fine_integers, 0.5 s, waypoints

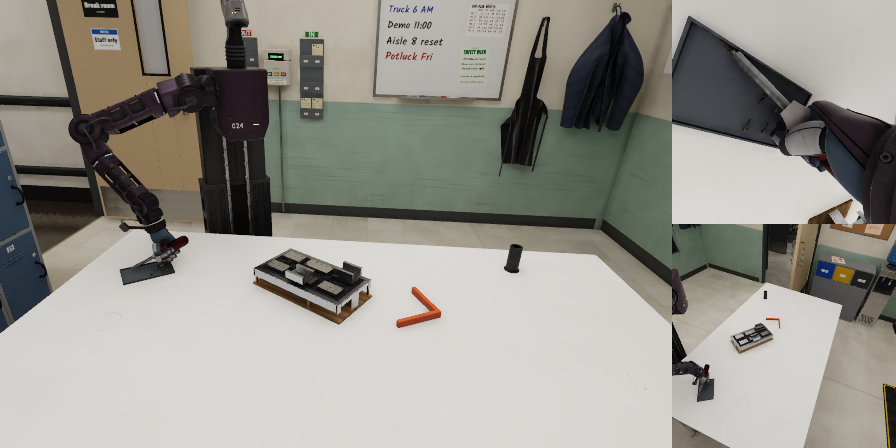R 243 -315 24, 76 5 -65, -62 35 -70, 0, tips 30 55 85, 16 29 61, 5 28 61, -7 23 58, -18 23 57. Base. Camera 1461 -366 671, -81 43 -41, 46 89 2
24290,-31532,2377,-13573,19151,-5677,0,3046,5475,8544,1637,2898,6074,508,2761,6072,-746,2336,5770,-1770,2318,5704,0,0,0

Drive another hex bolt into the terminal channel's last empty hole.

24335,-32348,2222,-13576,19126,-5696,0,2836,5822,8376,1747,3794,4471,510,3659,4769,-896,3613,4633,-1895,3439,3712,4,0,2
